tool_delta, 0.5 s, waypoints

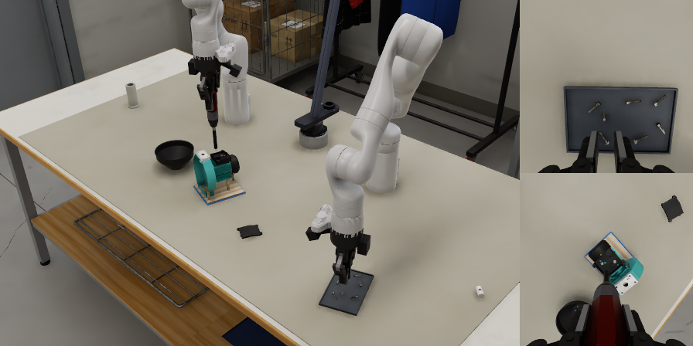R -172 789 1614, 0 100 1, -27 1 -96, 30. L 164 1021 1121, 0 100 0, 40 0 91, 15. Camera 1095, -2 54 84, 100 4 0

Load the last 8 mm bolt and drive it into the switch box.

R500500504500500500489 L500500500500500500500
